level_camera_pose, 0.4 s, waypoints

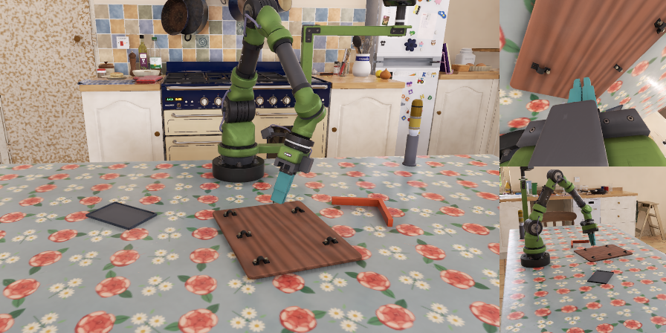R 72 365 897, -31 94 -13, -39 -26 -88, 6. Camera 433, 0 31 95, 100 -1 0
R518591474469594487461474412006

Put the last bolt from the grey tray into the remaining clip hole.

R536592485477597491518495402000
